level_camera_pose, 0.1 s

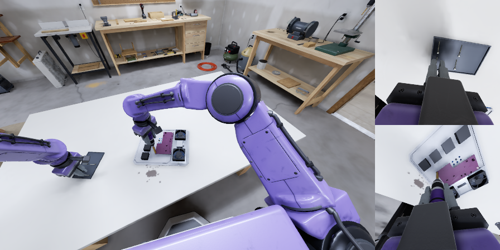R -180 501 348, 0 100 0, 45 0 89, 32. L -523 619 229, -6 100 0, 8 0 100, 9. Base. Camera 659, 0 75 66, 100 0 0
R455625337500600500545500589032 L369655307494600500508500600009 B500500500

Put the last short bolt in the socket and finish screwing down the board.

R455627337500600500545500589000
